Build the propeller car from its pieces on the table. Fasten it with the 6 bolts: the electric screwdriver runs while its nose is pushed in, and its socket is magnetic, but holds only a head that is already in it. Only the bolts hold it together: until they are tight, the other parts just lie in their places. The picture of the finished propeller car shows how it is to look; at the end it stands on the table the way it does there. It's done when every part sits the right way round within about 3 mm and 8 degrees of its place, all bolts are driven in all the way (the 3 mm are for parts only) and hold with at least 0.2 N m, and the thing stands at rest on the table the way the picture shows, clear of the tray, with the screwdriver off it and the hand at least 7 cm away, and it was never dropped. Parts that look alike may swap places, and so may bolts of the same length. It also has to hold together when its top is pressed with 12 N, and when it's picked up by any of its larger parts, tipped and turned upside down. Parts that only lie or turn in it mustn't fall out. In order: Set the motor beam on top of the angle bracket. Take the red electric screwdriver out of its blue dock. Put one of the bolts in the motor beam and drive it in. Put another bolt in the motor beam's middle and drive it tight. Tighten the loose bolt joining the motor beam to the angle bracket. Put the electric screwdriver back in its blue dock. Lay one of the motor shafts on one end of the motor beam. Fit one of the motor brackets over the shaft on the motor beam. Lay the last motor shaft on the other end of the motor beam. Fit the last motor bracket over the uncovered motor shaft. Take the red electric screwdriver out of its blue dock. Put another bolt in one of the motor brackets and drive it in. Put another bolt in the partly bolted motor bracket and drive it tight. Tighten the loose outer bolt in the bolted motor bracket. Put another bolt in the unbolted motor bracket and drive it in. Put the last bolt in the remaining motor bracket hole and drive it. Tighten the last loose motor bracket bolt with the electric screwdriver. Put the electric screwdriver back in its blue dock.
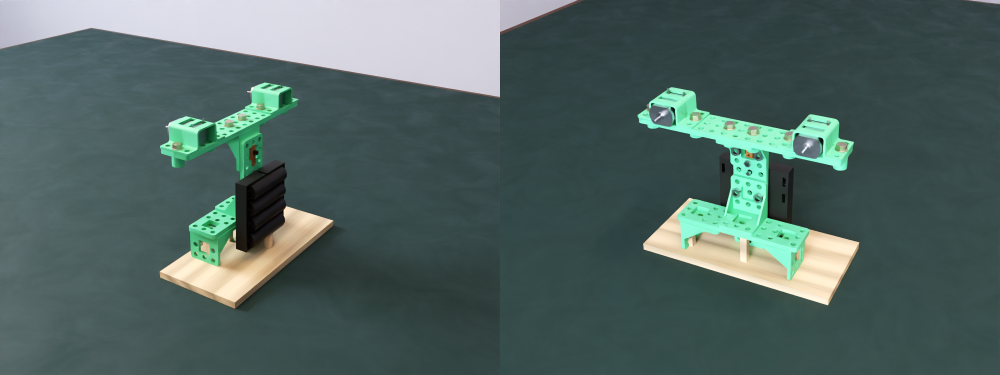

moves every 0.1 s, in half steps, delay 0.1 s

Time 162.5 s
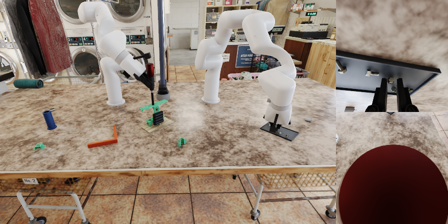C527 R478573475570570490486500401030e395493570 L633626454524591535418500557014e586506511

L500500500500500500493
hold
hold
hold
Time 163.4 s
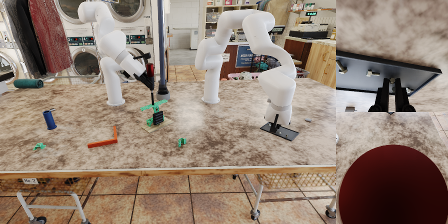C527 R478573475570570490486500401030e395493570 L633626453524591535418500557008e586506511

L518498490
L518502490
L516500490
L510500493500500500505
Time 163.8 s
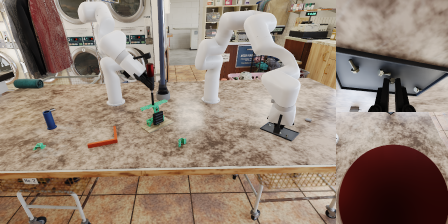C527 R478573475570570490486500401030e395493570 L636626451524591535418500557008e588508509

hold
hold
hold
hold
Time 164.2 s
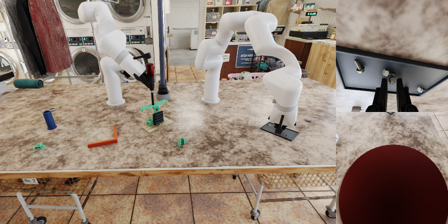C527 R478573475570570490486500401030e395493570 L637626451524591535418500557014e588508509

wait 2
L502500501496504505500
L504500502490508508500
L509502504479514517500
L506504505470520526500
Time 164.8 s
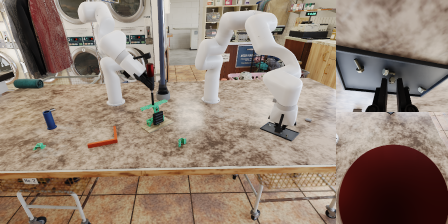C527 R478573475570570490486500401030e395493570 L638626451523592531419500559014e588507510

L514502508466522531500
L509502504467524529500
L506502505474518523500
L505502504482512516500
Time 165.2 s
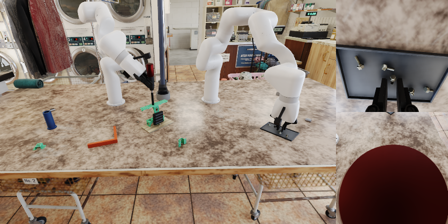C527 R478573475570570490486500401030e395493570 L639627452505600506431499573014e594502521

hold
hold
hold
hold
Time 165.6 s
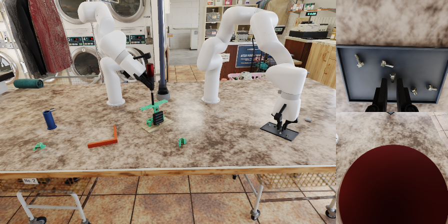C527 R478573475570570490486500401030e395493570 L640627452500600500434500575014e595502522

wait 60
L500502500500502500500
L501504503
L501506503500502500500
hold
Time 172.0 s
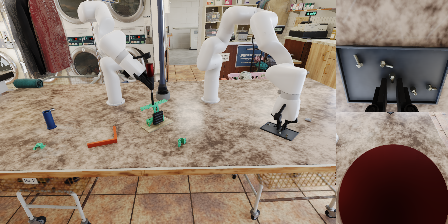C527 R478573475570570490486500401030e395493570 L640627453500600500435500576014e596502522

L498502499
L498502499500500500493
L498502499500500500486
hold
L500502500
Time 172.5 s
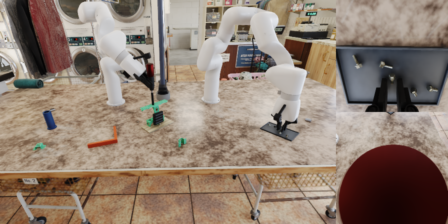C527 R478573475570570490486500401030e395493570 L640628453500600500435500576008e596502522

hold
L502496501
hold
L500502500
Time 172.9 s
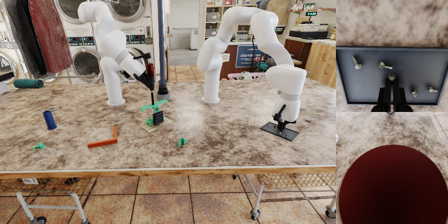C527 R478573475570570490486500401030e395493570 L640628453500600500435500576003e596502522

L500504500
L498498499
L500490500
L501482498
